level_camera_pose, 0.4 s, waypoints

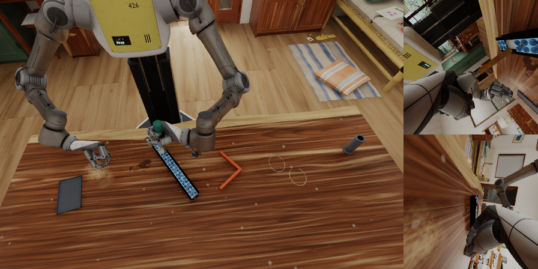R -432 799 385, 46 54 -70, 84 0 55, 0, tips 19 45 122, 20 55 124, 7 48 72, -11 45 64. L -234 670 423, -90 3 -44, 44 -3 -90, 0, tips 22 -64 115, 22 -41 72, 6 -40 72, -10 -37 66. Base. Camera 869, -2 83 56, 100 2 0
R392700346546554430584500555000t500500500i500500500m500500500r500500500 L442667356410503456544497410000t500500500i500500500m500500500r500500500 B500500500

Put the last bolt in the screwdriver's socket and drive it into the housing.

R397698351558542430577499563000t500503498i500497498r500499501 L429654354412504452548497412000t501493495i500494490m500490492r499492493
